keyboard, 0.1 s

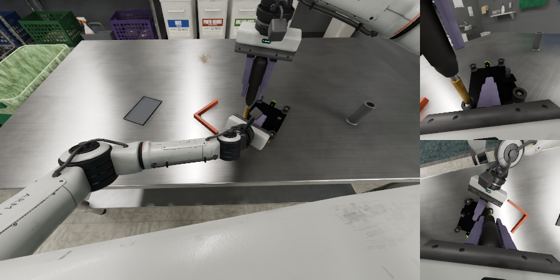R 125 305 376, 0 100 1, -95 -1 32, 34. L 195 436 392, 57 40 72, 78 0 -62, 0. Camera 481, 0 83 56, 100 0 0

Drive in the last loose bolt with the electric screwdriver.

R> a1 f1 x10
